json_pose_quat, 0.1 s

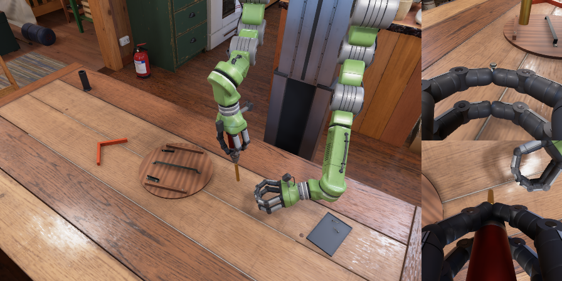R 517 -5 1038, -3 16 -99, 25 96 14, 0, tips 20 -5 145, 18 6 145, -18 8 145, -18 -11 146. L 516 87 853, 47 -82 -32, -87 -48 -5, 0, tips 18 6 131, 18 -6 130, -18 -7 130, -18 6 130. Base. Camera 1129 320 1710, -61 -41 -68, -56 83 0
{"right": {"position": [0.517, -0.005, 1.038], "rotation": [0.025, -0.125, -0.989, -0.076], "gripper": 0.000, "thumb": [0.020, -0.005, 0.145], "index": [0.018, 0.006, 0.145], "middle": [-0.018, 0.008, 0.145], "ring": [-0.018, -0.011, 0.146]}, "left": {"position": [0.516, 0.087, 0.853], "rotation": [0.279, 0.690, -0.426, 0.514], "gripper": 0.000, "thumb": [0.018, 0.006, 0.131], "index": [0.018, -0.006, 0.130], "middle": [-0.018, -0.007, 0.130], "ring": [-0.018, 0.006, 0.130]}, "base": [0.000, 0.000, 0.000]}

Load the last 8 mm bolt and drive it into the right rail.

{"right": {"position": [0.524, 0.028, 1.045], "rotation": [0.019, -0.102, -0.992, -0.071], "thumb": [0.018, 0.003, 0.141], "index": [0.018, -0.007, 0.139], "middle": [-0.018, -0.005, 0.139], "ring": [-0.018, 0.003, 0.139]}, "left": {"position": [0.518, 0.069, 0.860], "rotation": [0.290, 0.661, -0.379, 0.578], "thumb": [0.018, 0.004, 0.129], "index": [0.018, -0.003, 0.128], "middle": [-0.018, -0.004, 0.129], "ring": [-0.018, 0.004, 0.129]}}
